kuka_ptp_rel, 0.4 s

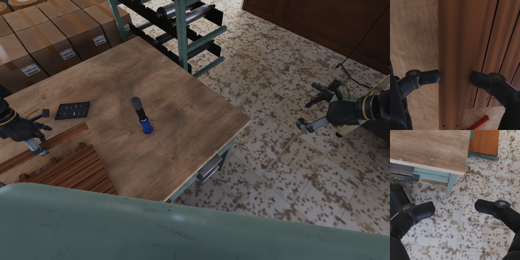R joints 81 86 -85 123 -48 8 152, 500 -287 245, 41 51 -76, 88 -45 17, 47, tips 0 -34 129, 23 102 129, 0 32 131, -23 102 129. L joints 59 93 -75 92 -79 6 134, 322 600 112, -10 -10 -99, -71 -69 14, 34, tips 0 27 130, 23 -89 140, 0 -25 130, -23 -84 143. Torso joints 744. Base. Camera 116 15 696, 52 7 -85, 14 -99 0

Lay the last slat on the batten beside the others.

R: PTP_REL {A1 0.10, A2 0.10, A3 0.09, A4 0.42, A5 -0.10, A6 -0.21, A7 0.24}
R: GRIP(47.9)
L: PTP_REL {A1 -0.08, A2 0.18, A3 -0.12, A4 -0.06, A5 0.25, A6 0.16, A7 -0.23}
L: GRIP(19.5)
SET_base({forward -14.3, left 10.1, turn_left 0.82})
